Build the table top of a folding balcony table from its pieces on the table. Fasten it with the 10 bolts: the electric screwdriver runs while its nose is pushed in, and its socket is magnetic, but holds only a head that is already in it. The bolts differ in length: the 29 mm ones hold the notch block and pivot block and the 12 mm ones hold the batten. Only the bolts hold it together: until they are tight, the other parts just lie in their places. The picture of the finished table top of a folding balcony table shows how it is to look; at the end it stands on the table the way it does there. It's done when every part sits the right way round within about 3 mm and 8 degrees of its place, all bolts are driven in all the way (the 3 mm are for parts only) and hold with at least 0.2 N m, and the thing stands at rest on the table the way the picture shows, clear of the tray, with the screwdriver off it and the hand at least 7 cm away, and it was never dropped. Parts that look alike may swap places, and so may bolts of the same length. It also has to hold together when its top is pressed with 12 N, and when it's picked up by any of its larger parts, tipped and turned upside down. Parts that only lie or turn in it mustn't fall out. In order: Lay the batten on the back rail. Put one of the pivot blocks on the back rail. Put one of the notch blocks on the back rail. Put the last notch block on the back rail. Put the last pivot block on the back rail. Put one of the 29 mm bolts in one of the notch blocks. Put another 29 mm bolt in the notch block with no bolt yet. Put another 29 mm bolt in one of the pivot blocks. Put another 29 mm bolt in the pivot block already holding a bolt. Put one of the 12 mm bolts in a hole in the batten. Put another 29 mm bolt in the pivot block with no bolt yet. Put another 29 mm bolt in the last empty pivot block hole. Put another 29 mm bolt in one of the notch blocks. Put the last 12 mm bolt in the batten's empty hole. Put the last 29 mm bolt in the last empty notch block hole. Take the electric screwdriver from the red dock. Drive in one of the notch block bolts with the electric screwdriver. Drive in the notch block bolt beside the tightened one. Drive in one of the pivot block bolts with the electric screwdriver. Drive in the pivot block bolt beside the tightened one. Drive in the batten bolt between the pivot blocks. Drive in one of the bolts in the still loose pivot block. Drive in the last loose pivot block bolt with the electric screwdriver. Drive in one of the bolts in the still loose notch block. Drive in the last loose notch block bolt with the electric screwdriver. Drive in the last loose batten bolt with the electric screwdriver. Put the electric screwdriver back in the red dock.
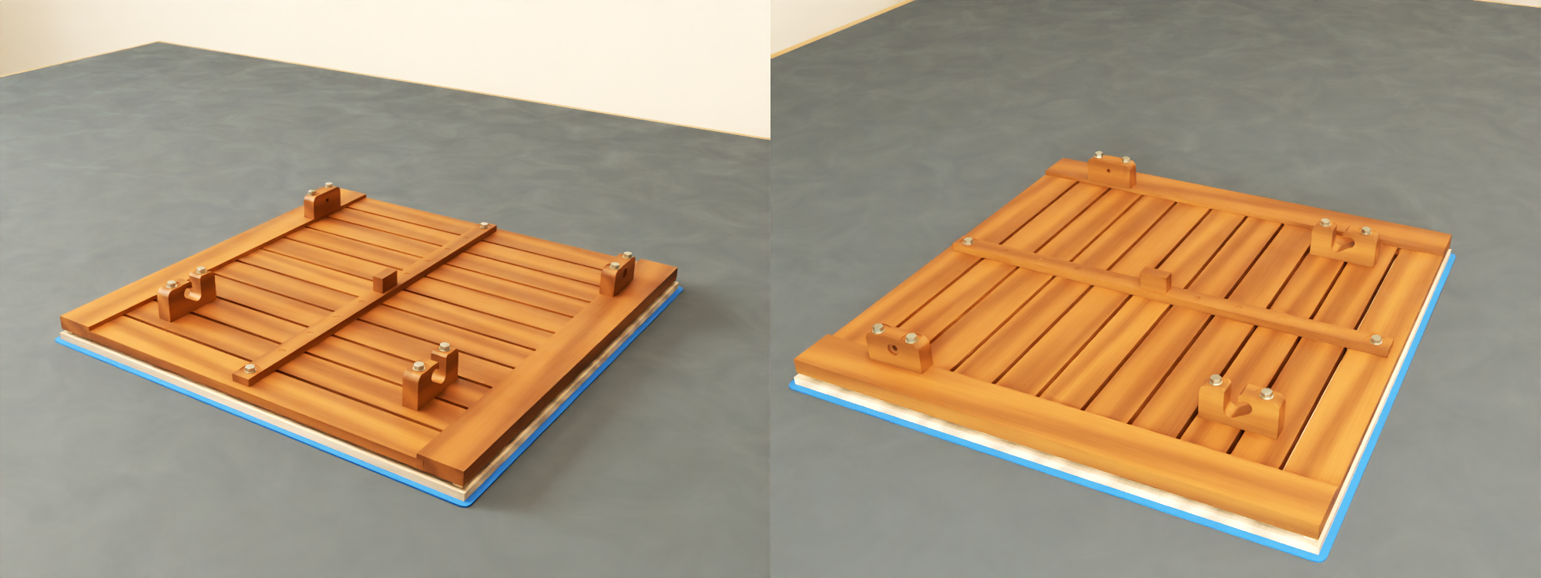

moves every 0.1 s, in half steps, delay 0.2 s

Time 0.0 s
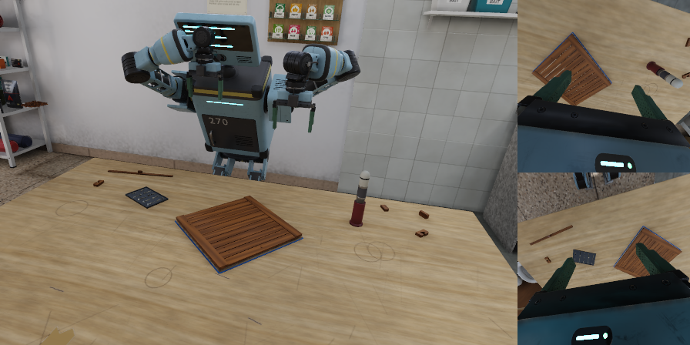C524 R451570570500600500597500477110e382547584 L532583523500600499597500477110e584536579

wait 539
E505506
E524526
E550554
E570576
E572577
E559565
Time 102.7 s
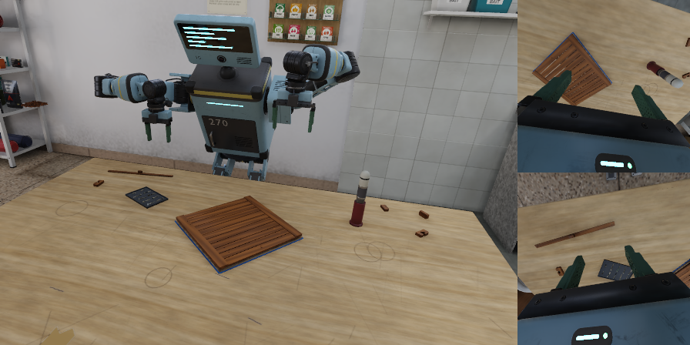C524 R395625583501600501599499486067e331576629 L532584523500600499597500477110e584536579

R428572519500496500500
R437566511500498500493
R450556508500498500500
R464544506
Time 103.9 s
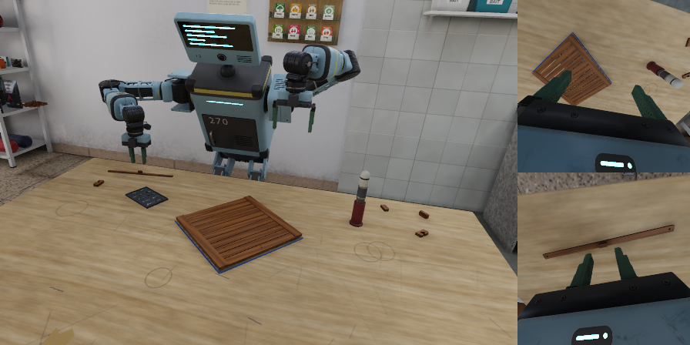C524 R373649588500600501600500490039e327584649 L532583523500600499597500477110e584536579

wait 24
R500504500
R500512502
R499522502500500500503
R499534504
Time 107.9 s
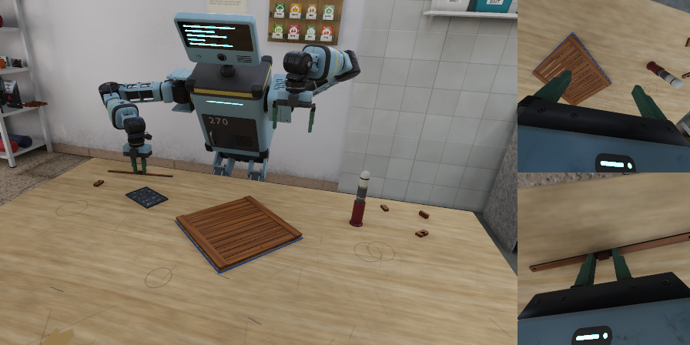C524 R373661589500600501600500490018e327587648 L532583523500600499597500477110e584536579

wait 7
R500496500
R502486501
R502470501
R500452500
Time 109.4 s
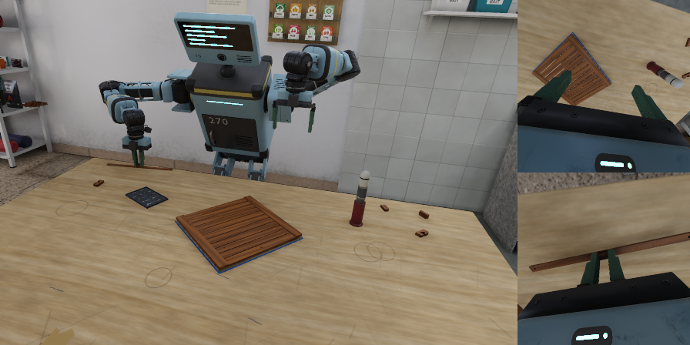C524 R373650589500600501600500490017e327585650 L532583523500600499597500477110e584536579

R500486500
hold
R500500500
hold
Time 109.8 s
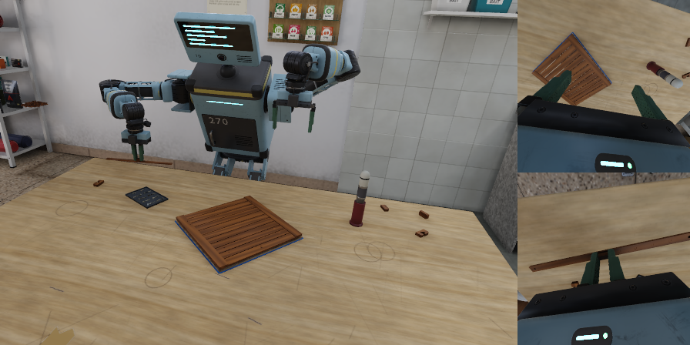C524 R373646589500600501600500490017e327584650 L532584523500600499597500477110e584536579

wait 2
B500502500
B500505500
B500508500
B499511500
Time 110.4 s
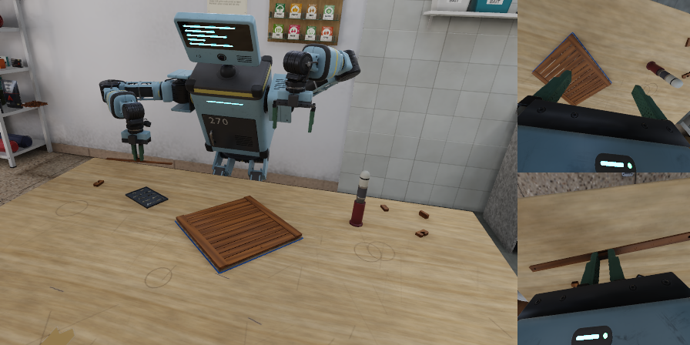C524 R374646589501600501600499490017e328584650 L533583523500600499597500477110e585536579

B499514500
B499517500
B500519500
B500522500
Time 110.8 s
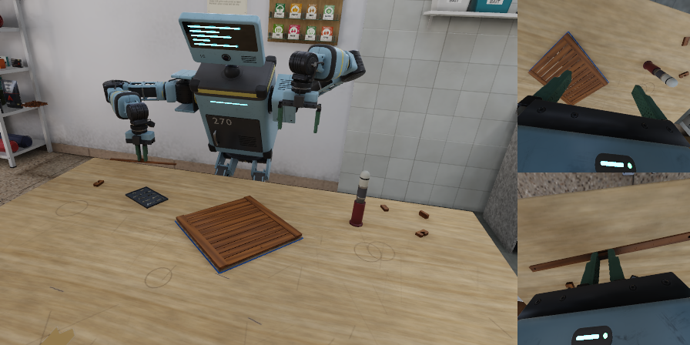C524 R380646588501600501600500490017e333584649 L539583522500600499597500477110e591536578

B499524500
B499526500
B499529500
B499531500
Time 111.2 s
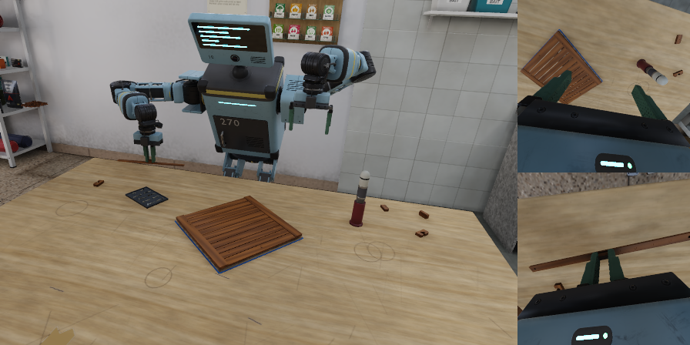C524 R390646585501600501600500490017e344584647 L549583520500600499597500477110e601536576

B499532500
B498534500
B498535500
B499536500
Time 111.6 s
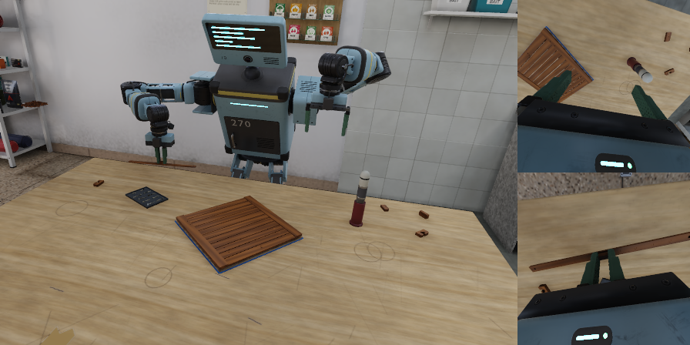C524 R404646583501600501600500490017e357584644 L563584517500600499597500477110e615536573

B499537500
B499539500
B498539500
B498539500
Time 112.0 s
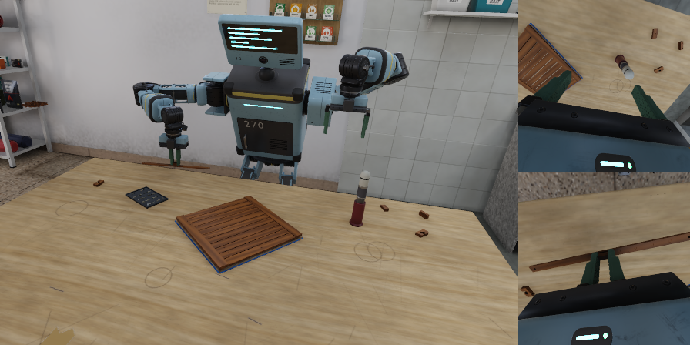C524 R420646579501600501600500490017e374584641 L579583514500600499597500477110e631536570

B498539500
B499539500
B499539501
B499539501
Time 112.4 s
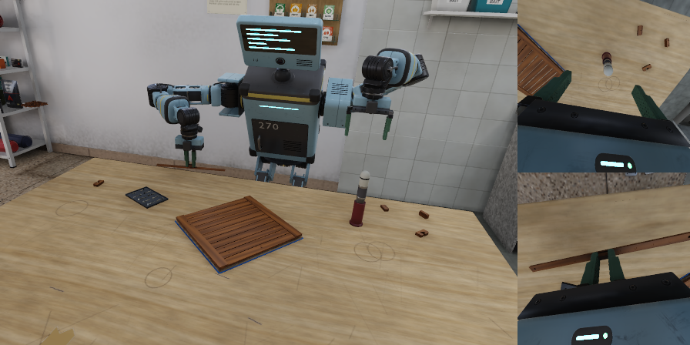C524 R437646576500600501600500490017e390584637 L596583511500600499597500477110e648536567

B498538500
B498536499
B499535500
B499534500
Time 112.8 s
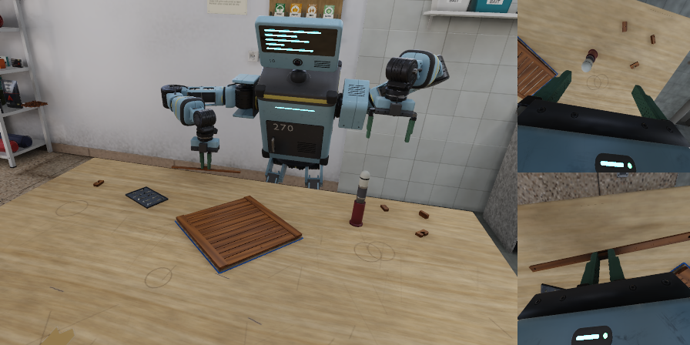C524 R453646573500600501600500490017e407584634 L612584507500600499597500477110e664536564

B499533500
B499531500
B499529500
B499526500
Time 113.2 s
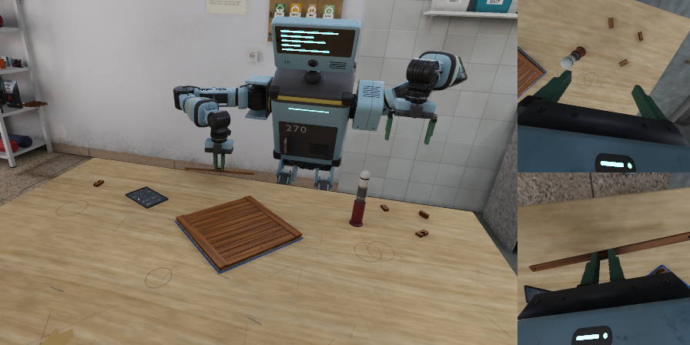C524 R468646570500600501600500490017e421584631 L627584504500600499597500477110e679536561

B499524500
B499522500
B499519500
B499516500
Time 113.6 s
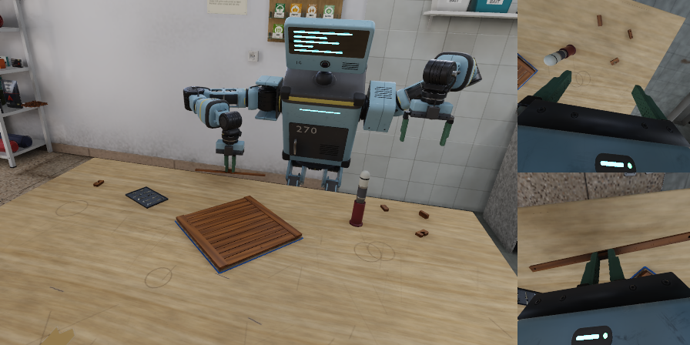C524 R477646568500600501600500490017e429584630 L636584503500600499597500477110e687536559

B500514500
B500511500
B500508500
B500506500
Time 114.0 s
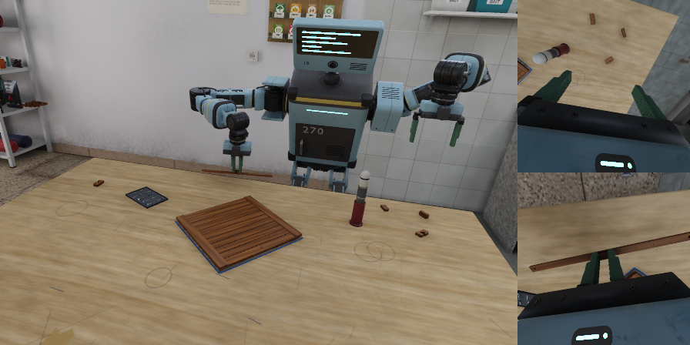C524 R484646567500600501600500490017e438584628 L643584501500600499597500477110e695536557

hold
hold
hold
hold
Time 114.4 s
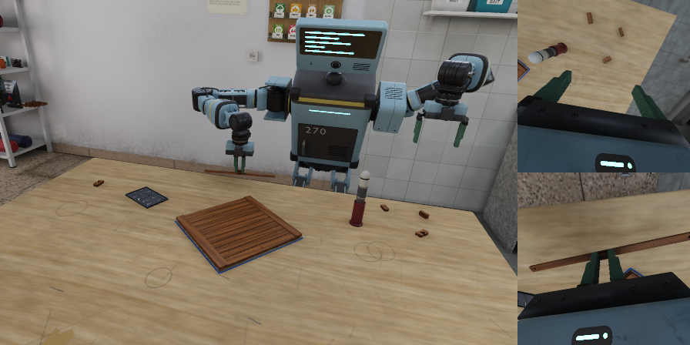C524 R486646567500600501600500490017e439584628 L645584501500600499597500477110e697536557

hold
hold
hold
hold
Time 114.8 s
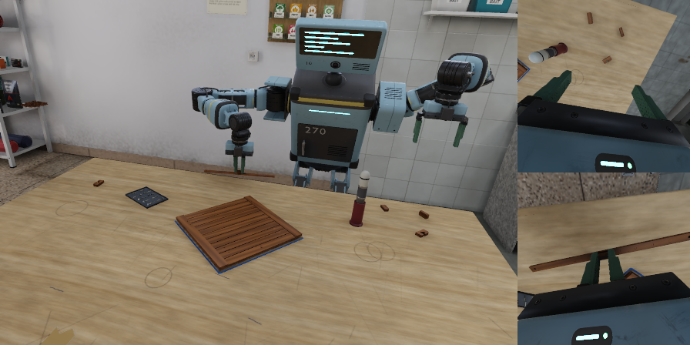C524 R486646567500600501600500490017e439584628 L645583501500600499597500477110e697536557

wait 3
R500500498
R502500489500504500500
R502502475500508500500
R504504448500516500500
R505504425500524500500
R508506410500526500500
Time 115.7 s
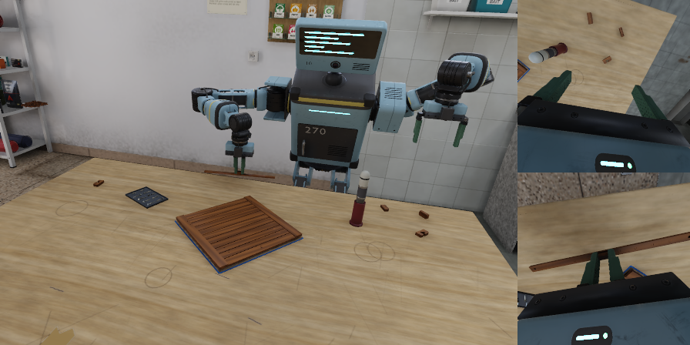C524 R486646563501600501599500486017e440585622 L645583501500600499597500477110e697536557

R508508404498528500500
R506508402498530500500e528504417
R506508402498530500500
R504508403499530502500
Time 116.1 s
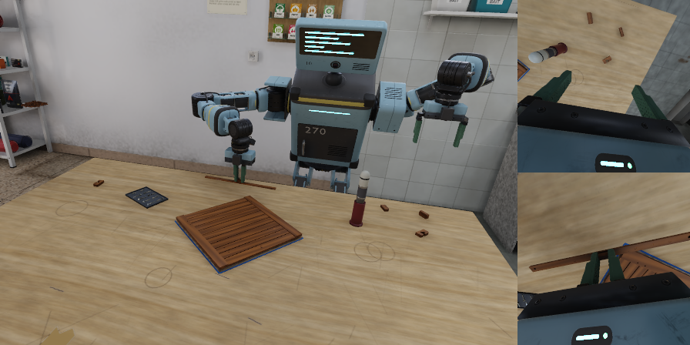C524 R487648543501600501594500466017e445586604 L645583501500600499597500477110e697535557

R502508403499530502500
R500506403498530500500
R499506406498530500500
R498504404498530500500e553498430
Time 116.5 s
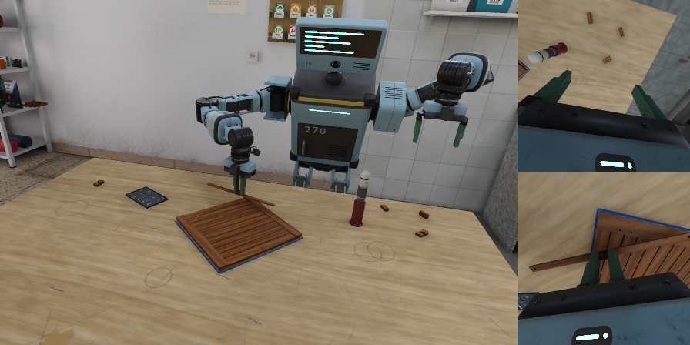C524 R488649522500600501584500445017e453588587 L645584501500600499597500477110e697535557

R500502402498530500500
R501500401498528500500
R501504409499526502500
R499510426499520502500
